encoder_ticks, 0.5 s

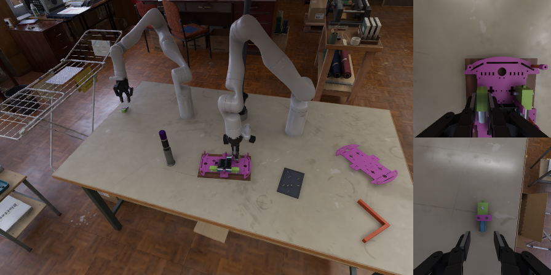R joints -136 61 -65 99 41 56 72, 78 -774 830, 34 7 -94, 19 -98 0, 41. L joints 77 44 52 112 -41 50 -103, 360 69 823, -3 8 -100, 98 18 -1, 18. Camera 1136 250 1712, -66 -28 -69, -32 94 -8
500,2746,1308,3170,2514,2685,2869,41,2919,2553,2637,3319,1577,2614,875,18

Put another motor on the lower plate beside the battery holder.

500,2746,1308,3170,2514,2685,2869,41,2916,2558,2635,3314,1577,2615,876,9
